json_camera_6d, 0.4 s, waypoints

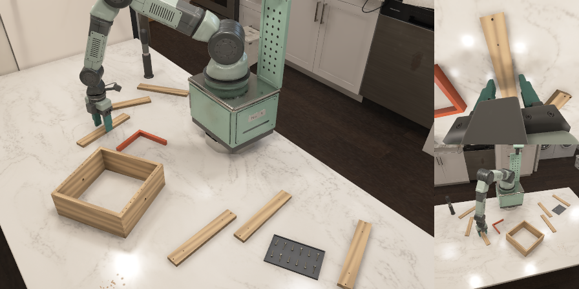R -441 -75 1523, 0 78 62, -81 -36 46, 52. Camera 913, 0 -78 -62
{"arm": {"position": [-0.441, -0.075, 1.523], "rotation": [-0.584, 0.505, -0.636, -0.812, -0.360, 0.459], "gripper": 0.052}}

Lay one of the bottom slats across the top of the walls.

{"arm": {"position": [-0.440, -0.068, 1.529], "rotation": [-0.583, 0.507, -0.635, -0.812, -0.358, 0.461], "gripper": 0.052}}
